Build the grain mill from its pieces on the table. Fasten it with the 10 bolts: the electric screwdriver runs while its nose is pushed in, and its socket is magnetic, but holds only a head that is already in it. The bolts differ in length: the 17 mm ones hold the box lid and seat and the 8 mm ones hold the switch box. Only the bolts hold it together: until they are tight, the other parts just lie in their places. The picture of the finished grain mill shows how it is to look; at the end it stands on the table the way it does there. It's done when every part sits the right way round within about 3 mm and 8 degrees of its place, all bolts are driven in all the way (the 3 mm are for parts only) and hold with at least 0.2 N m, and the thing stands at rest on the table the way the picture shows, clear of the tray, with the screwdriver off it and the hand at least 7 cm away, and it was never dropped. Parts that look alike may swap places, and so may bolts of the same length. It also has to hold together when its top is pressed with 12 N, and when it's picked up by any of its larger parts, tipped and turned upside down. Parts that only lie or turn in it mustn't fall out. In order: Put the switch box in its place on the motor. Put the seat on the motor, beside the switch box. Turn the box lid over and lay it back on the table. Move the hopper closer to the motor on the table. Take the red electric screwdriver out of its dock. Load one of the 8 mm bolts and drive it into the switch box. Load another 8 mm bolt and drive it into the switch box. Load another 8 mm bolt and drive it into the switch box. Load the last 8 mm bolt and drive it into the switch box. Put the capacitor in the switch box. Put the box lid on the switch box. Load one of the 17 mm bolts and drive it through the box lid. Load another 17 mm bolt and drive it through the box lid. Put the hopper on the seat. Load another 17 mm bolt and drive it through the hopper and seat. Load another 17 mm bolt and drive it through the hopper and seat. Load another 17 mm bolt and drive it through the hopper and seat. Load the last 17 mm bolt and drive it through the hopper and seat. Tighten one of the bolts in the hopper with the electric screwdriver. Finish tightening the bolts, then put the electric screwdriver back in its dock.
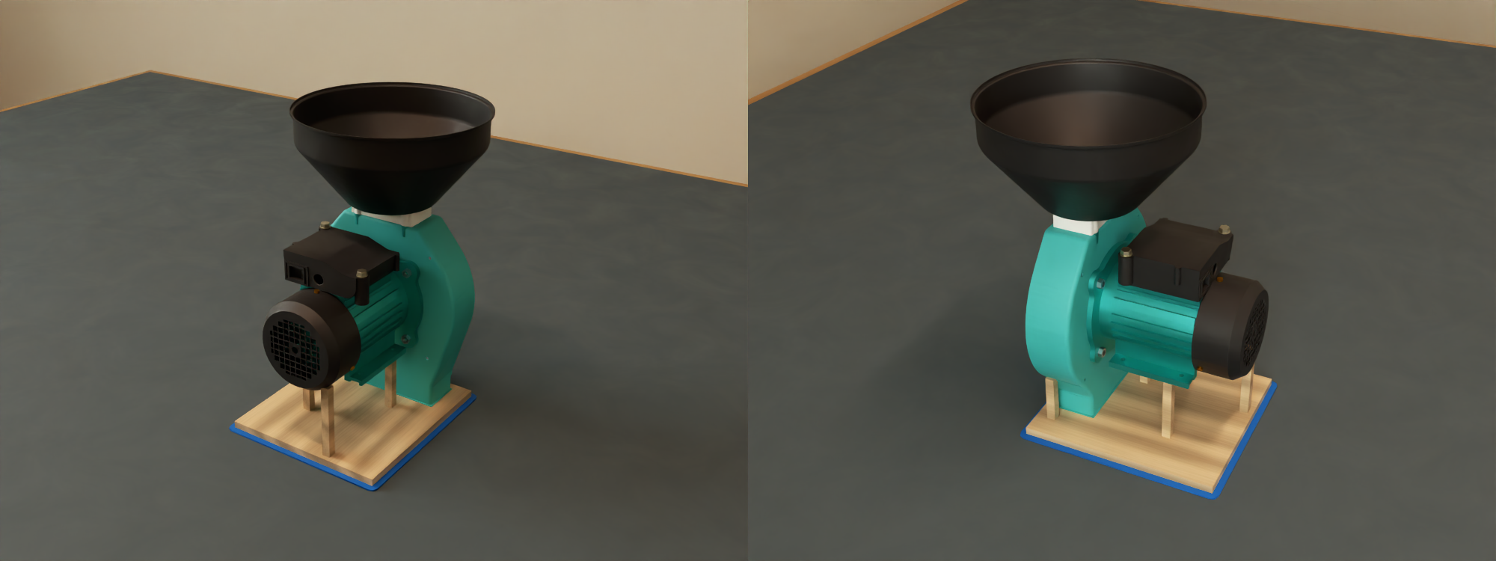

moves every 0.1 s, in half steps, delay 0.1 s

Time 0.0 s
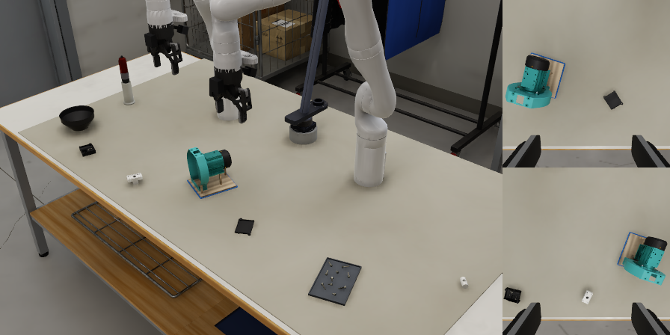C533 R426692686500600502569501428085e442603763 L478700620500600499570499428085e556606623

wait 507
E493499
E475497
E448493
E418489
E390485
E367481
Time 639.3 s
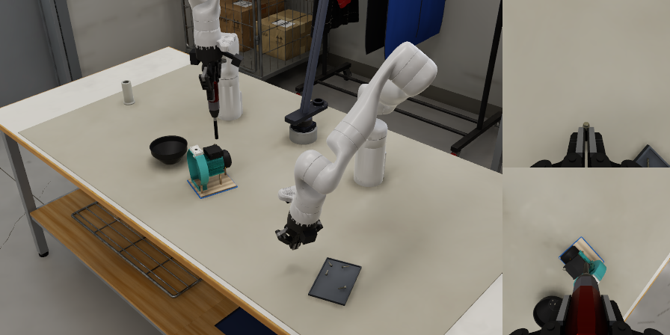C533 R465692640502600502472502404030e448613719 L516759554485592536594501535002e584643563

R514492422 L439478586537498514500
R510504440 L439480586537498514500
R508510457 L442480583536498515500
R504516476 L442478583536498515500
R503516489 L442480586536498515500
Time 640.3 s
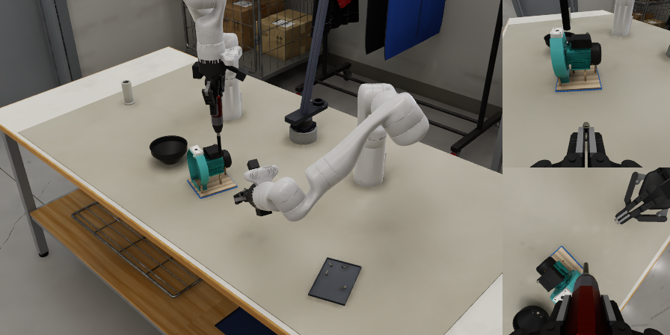C533 R467695623502600501472502404030e452626699 L485747598466548581592501538002e580668550

L443480581534496514500
L449478579533498512500
L456482569528498511500
L464484554523498511500
L472488543517498508500
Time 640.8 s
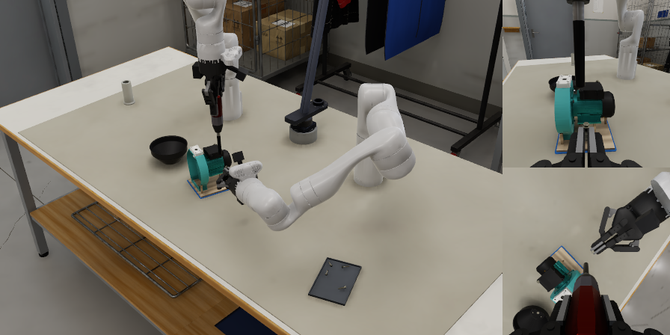C533 R467695623502600501472502404030e452626699 L472742617461520590592500540002e574688545

L482492524510498504500
hold
L500500500
hold
hold
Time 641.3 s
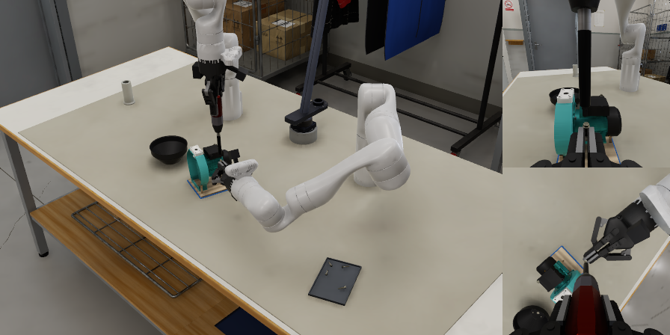C533 R467695623502600501472502404030e452626699 L469740622460513591591500540002e571695544

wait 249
L500496500
L499494499
L499488499
L499486499
L500482500
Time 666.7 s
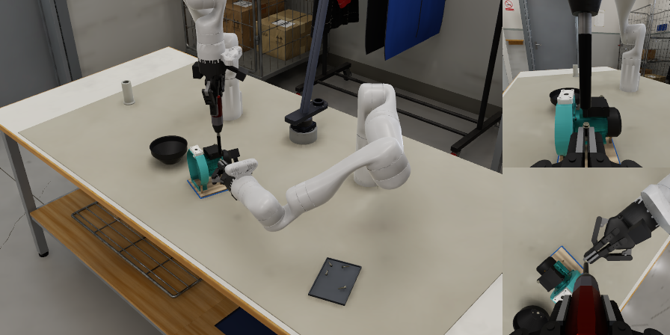C533 R467695623502600501472502404030e452626699 L468739621460513591591500541002e572693544

L500484500
L500484500
R500498500500504500500 L499488499
R500498500500510500500 L500492500
R500498500500516500500 L500496500
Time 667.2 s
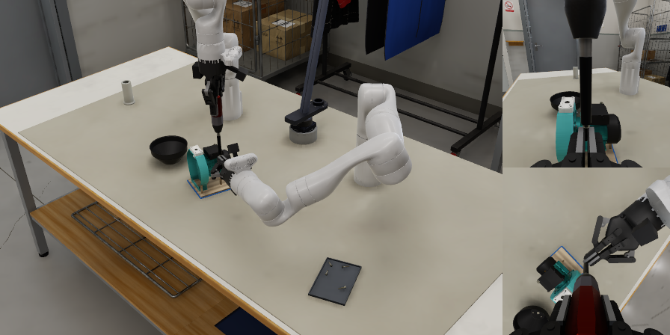C533 R467695623502600501471502404030e452626699 L468735621460513591591500540002e572691545

R501498501500522500500 L499498501501500501500
R500498500500528500500
R501498501500532500500
R501498501500534500500
R500498500500536500500
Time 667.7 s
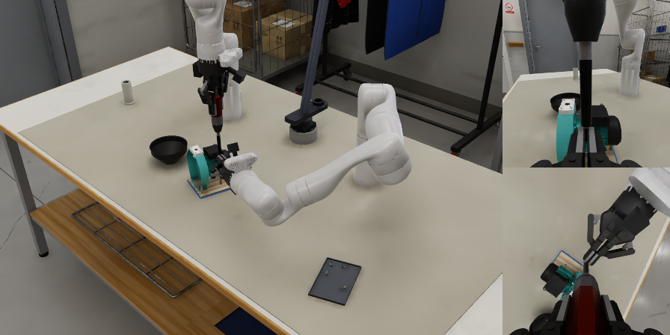C533 R467695623502600501449502414030e453625700 L468735621460513591592500540002e572691545

R500498500500536500500
R500500500500536500500 L500500500
R501498501500536500500
R500498500500536500500
R500498500500536500500
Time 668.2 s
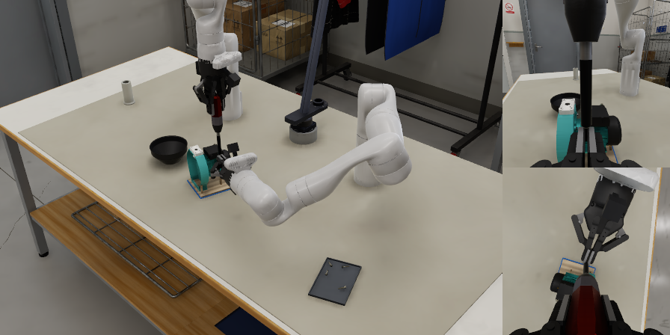C533 R467695623502600500426502433030e455624700 L468735621460513591591500540002e572691545

R500498500500536500500
R500500500500536500500
R500498500500536500500
R500498500500536500500
R501498501500534500500
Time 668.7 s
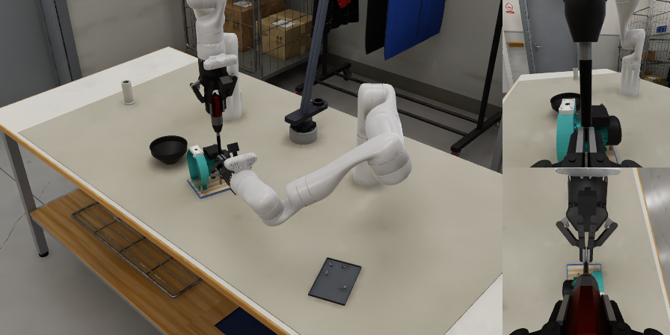C533 R467695624502600500408502461030e456624700 L468735621460513591591500541002e572691545

R500498500499532499500 L500498500
R500498500499526499500
R500498500500518500500 L500496500
hold
R500498500 L500496500
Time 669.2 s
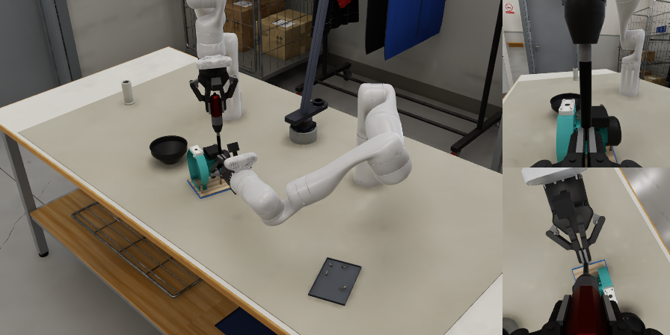C533 R468695624502600499401501486030e458623701 L468734621460513591591500540002e572691545

R500500500501496499500
R500500500500494500500
R500502500500494500500
hold
L500500500
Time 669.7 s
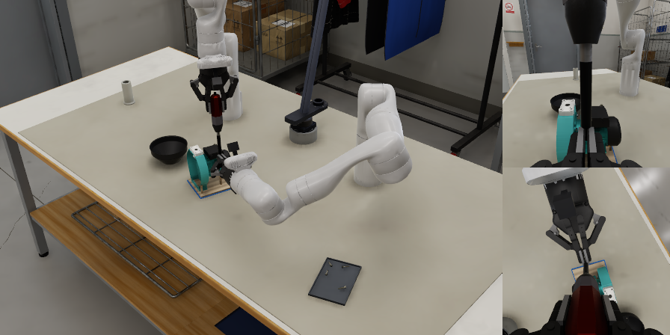C533 R468695624501600499401501483030e458624700 L468734621460513591591500541002e572690545

hold
hold
hold
hold
Re518494504 Le513532496
hold
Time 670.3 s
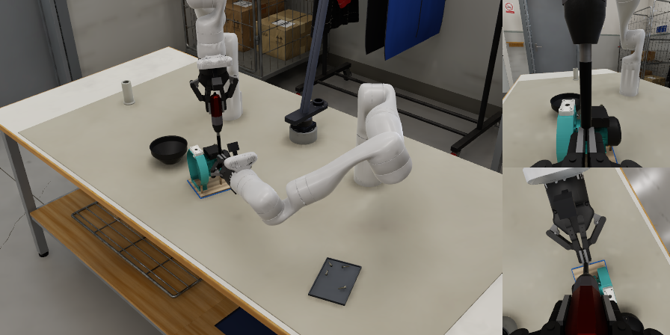C533 R468695624502600499401502483030e458624700 L468734621460513591591500540002e572691545

hold
R500498500500500500500
R500500500
hold
hold
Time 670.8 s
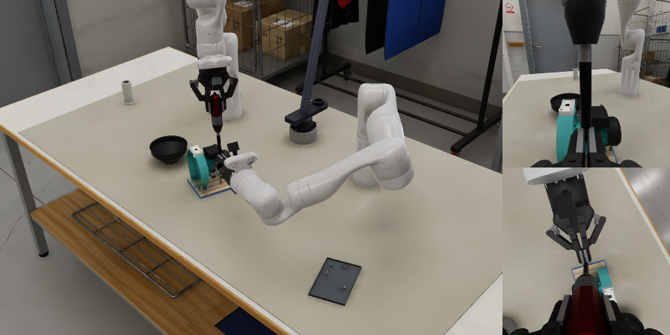C533 R468695624502600499401502483030e460623701 L468734621460513591591500540002e574694544

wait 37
L499500501500500500507
hold
L500500500500500500514
L500500500500500500503
hold
hold
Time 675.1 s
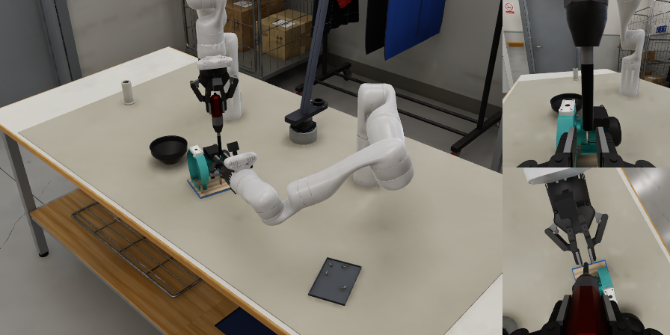C533 R468695624502600499401502483030e460623701 L468734621460513591591500540020e574694544

hold
hold
hold
hold
L501500499
L503500494500500500504
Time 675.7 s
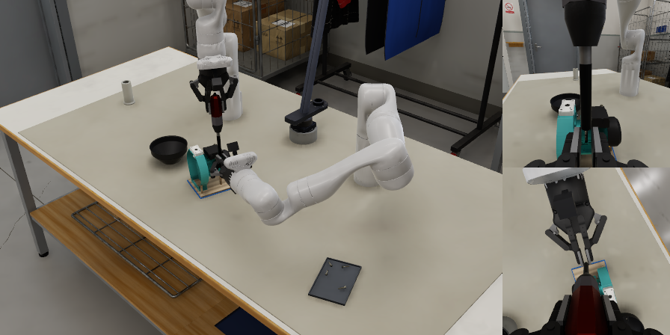C533 R468695624502600499401502483030e460623701 L468734622460513591591500540010e574694544

R500496500 L505498486
R497492503 L510498479501500496500
R497488503 L512496476501498490500
R490482510 L510496481501496479500
R479478519 L507494487502496469503
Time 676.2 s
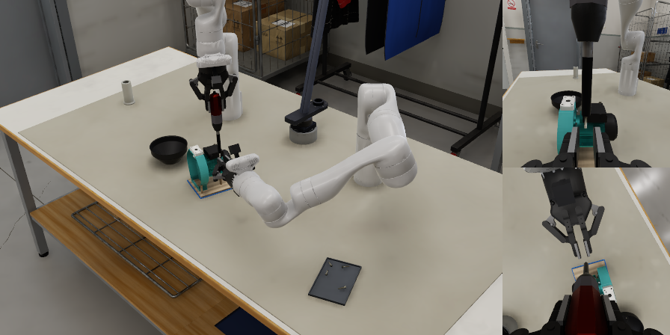C533 R467693624502600499401502483030e460623701 L470734617460514590591495541014e576693544

R464478534 L503496500504494456500
R454482547 L499498510505490446503
R443482559 L496498518505486441500
R434484567 L496500521503482439503
R430488572 L495500520503480439500e460392547
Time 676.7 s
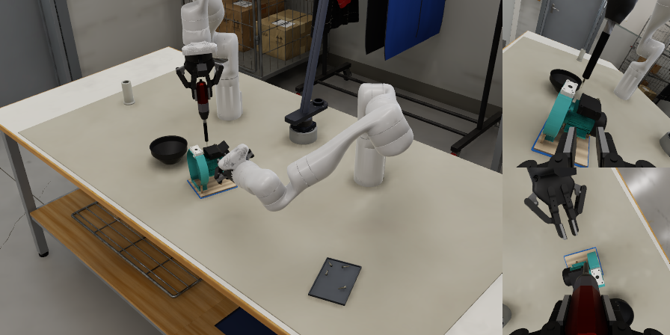C533 R456689635502600499401502483030e455616712 L470734618461529588575455548023e572674548

R429488570 L495500520505478441500e443382564
R429490570 L493500521503478442503e432376582
R429492573 L493500521502474441500e426382596
R428494575 L493500521502472441503e425390606
R426492573 L495500520502468441500e428404614
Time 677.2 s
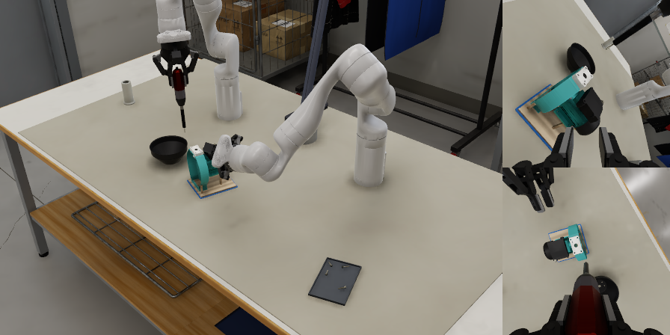C533 R438687654502600499402502483030e450608730 L469734624464546581530423557029e557645566

R425490572 L493498521502468443504e432418616
R429490570 L493498521501468448500e439432614
R433490566 L495498520499468452503e448444611
R437492562 L496498521499466452500e455454607
R439492560 L495500520499466455503e460464601
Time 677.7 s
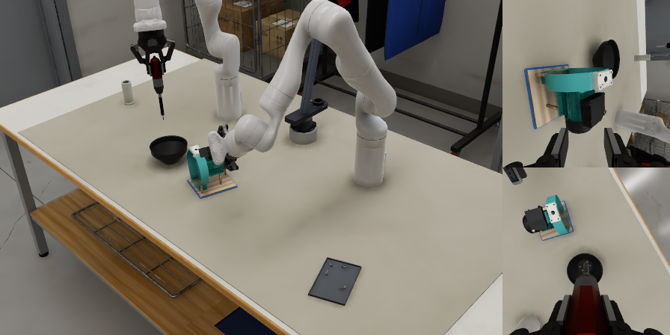C533 R419685672502600499402502483030e450604743 L468734629468561572474421555037e540625595

R441492557 L496500518499466458500e466472595
R441492557 L497500517499466460500e470476591
R441494555 L495498517497466463503e474480589
R444492555 L495500517497466463500e477486587
R448494553 L495500517498466465503e479490585
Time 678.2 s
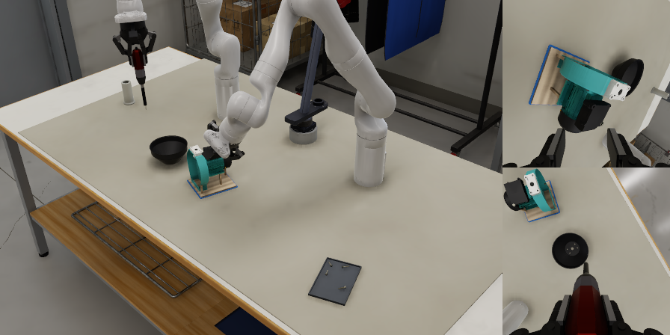C533 R404684687502600499402502483030e450602750 L467734633471573562432439540043e531618619

R447492554 L495500517497464466500e481494582
R446494553 L496500518497464469500e484496582
R446494553 L496500516497464469504e483500581
R446494553 L496500516495464470500e484504579
R446492553 L495500517495464470500e486508581
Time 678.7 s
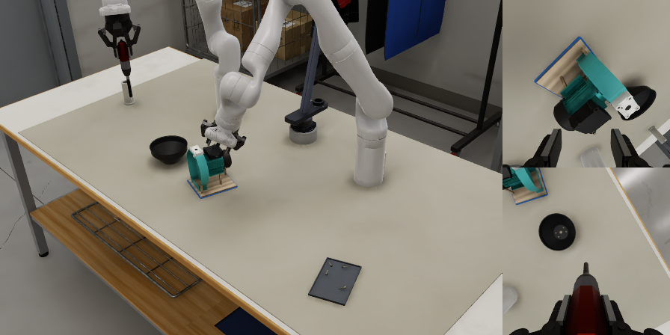C533 R390682701502600499402502483030e448602754 L466734637475582552408463514050e526617640

R446490553 L497502517495462473503e484512582
R446494556 L496500516495460473500e483518587
R446496556 L496502516494460472500e480524589
R444496557 L495504517494460475500e481528585
R447494554 L495510514493460476500e481530577
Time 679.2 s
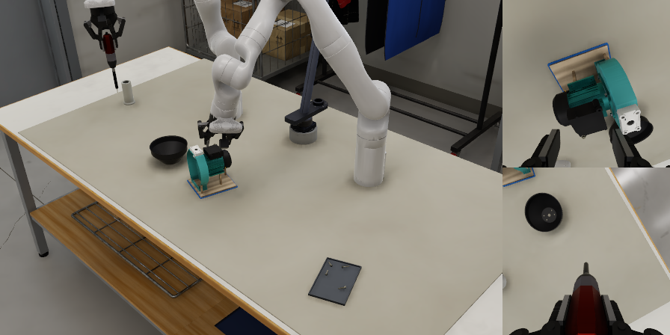C533 R376681716502600499402502483030e444603755 L465734642480590540403487481053e522620662

R451494550501500501500 L496516513495464479503
R460494542 L497520511496472485500
R472494529 L500524506496480490500
R486496514 L499522504499490496500e488516519
L500520500500496497500
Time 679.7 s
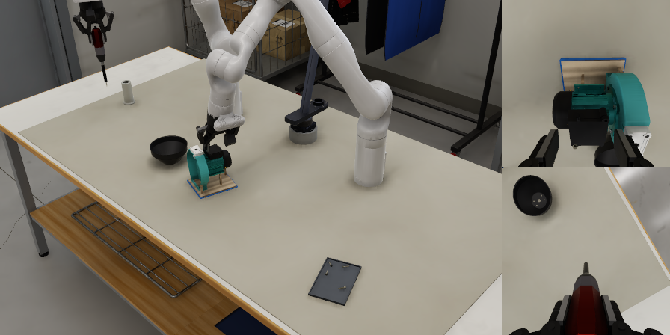C533 R365680726502600499402502483030e438605756 L465738644484594531410499456056e519626675

hold
hold
hold
hold
hold
hold
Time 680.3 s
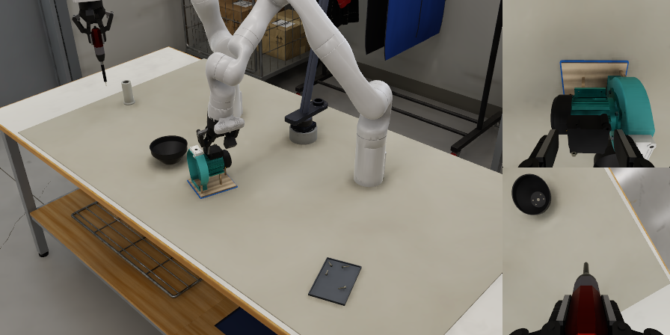C533 R365680726502600499401502483030e438605756 L465740644484594531411500455056e517628676

hold
hold
hold
hold
hold
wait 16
